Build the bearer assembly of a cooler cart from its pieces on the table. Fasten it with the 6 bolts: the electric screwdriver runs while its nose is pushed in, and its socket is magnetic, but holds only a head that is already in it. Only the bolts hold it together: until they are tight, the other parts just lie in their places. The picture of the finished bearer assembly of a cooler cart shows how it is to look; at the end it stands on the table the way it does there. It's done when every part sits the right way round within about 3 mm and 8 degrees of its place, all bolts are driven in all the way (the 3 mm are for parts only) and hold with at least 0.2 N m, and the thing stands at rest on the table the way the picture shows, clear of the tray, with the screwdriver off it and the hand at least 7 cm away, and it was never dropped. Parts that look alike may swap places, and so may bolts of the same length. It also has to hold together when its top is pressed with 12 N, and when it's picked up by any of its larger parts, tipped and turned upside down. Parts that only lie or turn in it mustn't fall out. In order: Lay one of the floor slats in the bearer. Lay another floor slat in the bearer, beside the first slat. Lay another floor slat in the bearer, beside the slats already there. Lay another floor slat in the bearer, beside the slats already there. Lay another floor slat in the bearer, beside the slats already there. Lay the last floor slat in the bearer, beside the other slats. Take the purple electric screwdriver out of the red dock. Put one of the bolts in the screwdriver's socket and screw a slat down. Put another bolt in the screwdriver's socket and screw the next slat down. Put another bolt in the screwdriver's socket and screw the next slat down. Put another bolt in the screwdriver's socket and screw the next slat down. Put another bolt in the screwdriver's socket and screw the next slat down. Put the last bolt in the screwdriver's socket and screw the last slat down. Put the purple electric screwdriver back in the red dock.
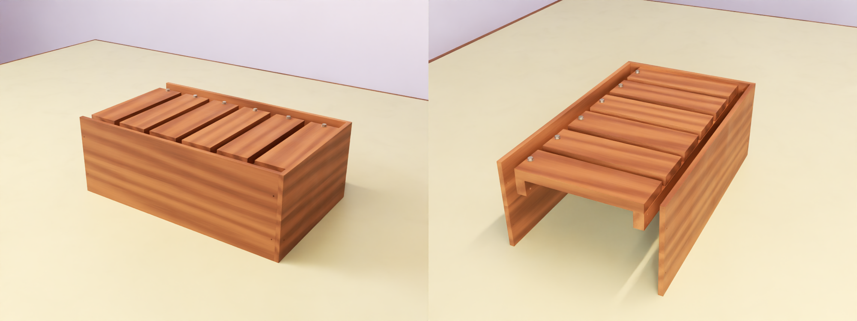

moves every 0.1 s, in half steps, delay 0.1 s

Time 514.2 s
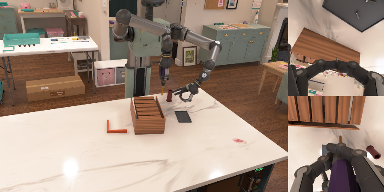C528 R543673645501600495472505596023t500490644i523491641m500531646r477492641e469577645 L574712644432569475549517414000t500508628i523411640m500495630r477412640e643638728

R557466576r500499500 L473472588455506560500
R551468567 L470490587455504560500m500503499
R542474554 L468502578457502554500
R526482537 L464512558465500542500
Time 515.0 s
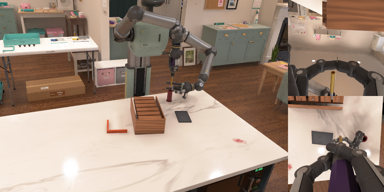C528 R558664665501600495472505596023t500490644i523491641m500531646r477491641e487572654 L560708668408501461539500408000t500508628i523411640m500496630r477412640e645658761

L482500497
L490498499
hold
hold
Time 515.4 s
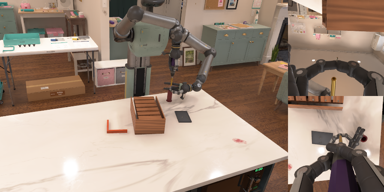C528 R558664665501600495472505596023t500490644i523491641m500531646r477491641e487572654 L557708667408500460540500408000t500508628i523411640m500496630r477412640e644660759

Ri500500501
hold
hold
Ri500499499
hold
hold
Rr500499499
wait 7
Rr500501500
Lt500496498
hold
hold
hold
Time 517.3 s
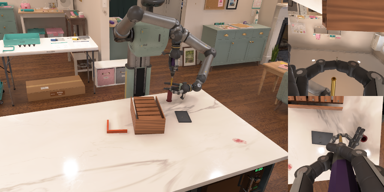C528 R558665665501600496472505596023t500490644i523491641m500531646r477491641e487572653 L557708667408501460540500408000t500508629i523411640m500496630r477412640e644660759

hold
hold
Lt500497497
hold
hold
Ri500499499
hold
hold
hold
Lm500502499
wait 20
R498496501500502500500
R496496501500516500500e505494504 L498494501
R493496502500534500500e505484512 L497486503
R493496502500544500500e503486511 L497478503
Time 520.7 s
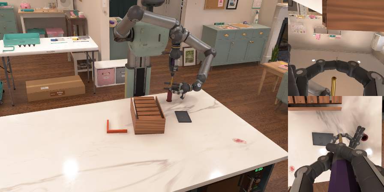C528 R558664665501600495481505598023t500490644i523491641m500531646r477491641e487571654 L557707667408501460540500408000t500508628i523411640m500495630r477412640e644660759

R493496502500548500500 L497472503
R496496501500534500500r500501501 L497474503498500499500
R496496501500514500500 L497480503
L496486501
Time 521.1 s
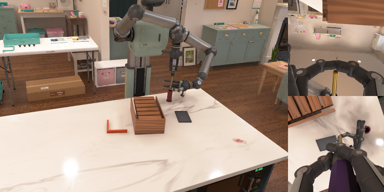C528 R558664665499600495509505599023t500490644i523491641m500531646r477492641e487570655 L557703668408501460540499408000t500508628i523411640m500495630r477412640e645657761

Ri500500501
Rr500499500
hold
Ri500499499
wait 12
Rr500499499
hold
hold
L497496503499500502500
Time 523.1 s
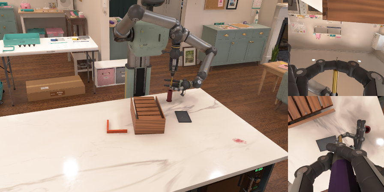C528 R558664665499600495509505599023t500490644i523491641m500531646r477491641e487570655 L557701667408500460540499408000t500508628i523411640m500495630r477412640e645657761

L497494503
L498492501499500504500
L498488499498500506500
hold
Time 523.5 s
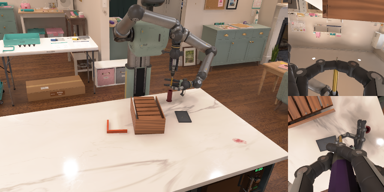C528 R558664665499600495509505599023t500490644i523491641m500531646r477491641e487570655 L557700668408498460540500408000t500508628i523411640m500495630r477412640e645657761

L498496501
hold
hold
hold
hold
hold
hold
hold
hold
hold
hold
hold
Rr500501500
hold
hold
hold
hold
hold
hold
Ri500499499
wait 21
Ri500500501
hold
hold
Ri500499499
hold
hold
hold
hold
hold
hold
hold
hold
hold
hold
hold
Lt500497498
Lt500499499m500501500
Lt500501500m500499500
hold
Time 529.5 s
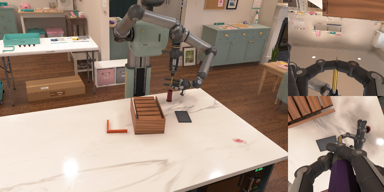C528 R558664665499600495509505599023t500490644i523491641m500531646r477492641e487570655 L557700668408497460540500408000t500508628i523411640m500495630r477412640e645657761

L498500501t500501500m500499500
Lt500502500m500498500
Lt500504500m500496500
L498498501t500505500i500493495m500494500r500493495
Lt500503500i500490493r500490493
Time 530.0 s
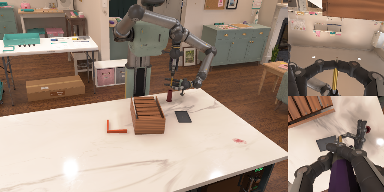C528 R558664665499600495509505599023t500490644i523491641m500531646r477492641e487570655 L557700668408497460540500408000t500510628i523411640m500493630r477412640e645657761

Li500489492r500489492
Li500493494r500492494
Li500496496r500495496
Lt500501501i500497498
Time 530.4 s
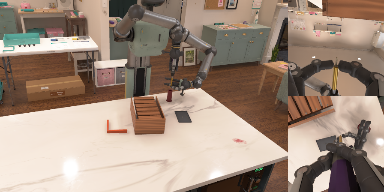C528 R558664665499600495509505599023t500490644i523491641m500531646r477492641e487570655 L557700668408497460540500408007t500513628i523400631m500488630r477400632e645657761

L499498502i500498498r500499499
Rr500501501 L501498502i500496496
L510498507i500498498
R496496501 L522498511499500498500r500498498
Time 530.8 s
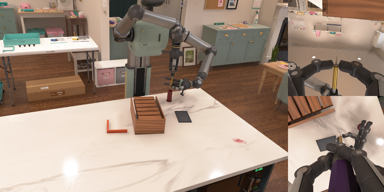C528 R558664665499600495509505599023t500490644i523491641m500531646r477492641e487570655 L558700668408497460540500408008t500514629i523399631m500488631r477399630e645657762

R492492493500498500500 L536496511496500493500
R485488481500496500500r500499500 L546492506494500484500
R475484459501492498500 L548488492491504468500
R466482440501488498500 L548486473485506454500
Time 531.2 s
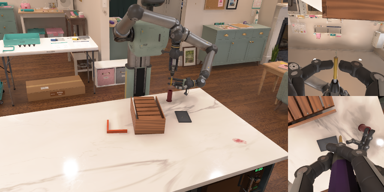C528 R556663663499600495508505600023t500490644i523491641m500531646r477492641e486570654 L565699669408501460540495408008t500514629i523398629m500488631r477399631e647653765

R458486425500484500500 L539490453480510442500
R453492415500482500500e455496491 L536496444479514431500e512442441
R451498412500482500500 L534508443481520430500
R449506412500482500500 L533516445481524430500
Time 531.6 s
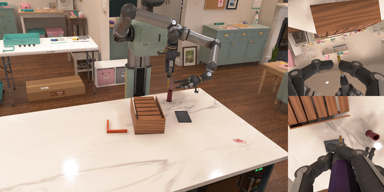C528 R548661647500600495496505600023t500490644i523491641m500531646r477491642e475569652 L575698660413534464525468409008t500514629i523398629m500488631r477399631e651641758

R451514414500482500500r500500499 L528526450485526433500
R455522420500482500500 L525530453488530436500
R459534427498484499500 L522538456492534437500
R466544440498486499500e488522484 L519544464493536439500
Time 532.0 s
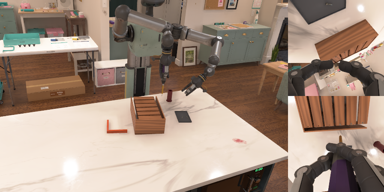C528 R538665628501600496482504598023t500490644i523491641m500531646r477491641e467572648 L583705649433570474486454412008t500514629i523398629m500488631r477399631e649631739

R474546455498488499500 L514552469497540441500
R481540473500490500500 L511558472501540442500
R489528486 L505562476505544443500
R495518496 L503566482508546444500
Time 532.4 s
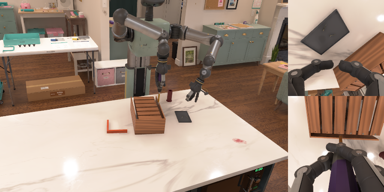C528 R533675617501600496473504596023t500490644i523491641m500531646r477491641e465576645 L587717642463592487444467424008t500514629i523398629m500488631r477399631e639624717

R499506502r500501501 L500570485511542451500e396496395
R499500504e504502499 L497570489512536460500
R499498504i500499499 L497564495509526471500
R496500505500500500500r500499500 L498554501505514483500
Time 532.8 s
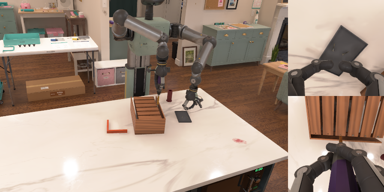C528 R533678616502600496473504596023t500490644i523491641m500531646r477492641e466577644 L589731638496600501416497446008t500514629i523398629m500488630r477399631e619623696

R501492502 L499534502502506492500
L496524505
hold
L499502504
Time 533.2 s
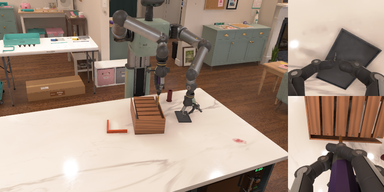C528 R532678616502600496473504596023t500490644i523491641m500531646r477491641e465578644 L589740638505600504412506452008t500514629i523398629m500488630r477399631e612628692

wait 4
Rr500499499
Ri500500501
hold
hold
Ri500499499
